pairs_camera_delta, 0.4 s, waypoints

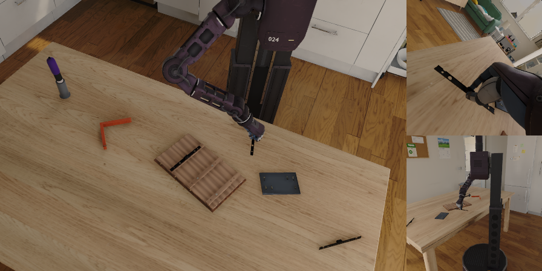R 207 8 1471, -6 61 79, 98 18 -7, 0, tips 13 31 104, 14 48 106, 5 36 58, -8 34 52, -18 34 47. Base. Camera 1208, 6 -62 -79

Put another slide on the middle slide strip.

position x=-118 y=+61 z=-72 rotation rx=+0.5 ry=+10.7 rz=+15.7 thumb thumb_x=+1 thumb_y=+3 thumb_z=-1 index index_x=+0 index_y=-4 index_z=-1 middle middle_x=+0 middle_y=+0 middle_z=+0 ring ring_x=+0 ring_y=+0 ring_z=+0 little little_x=+0 little_y=+0 little_z=+0
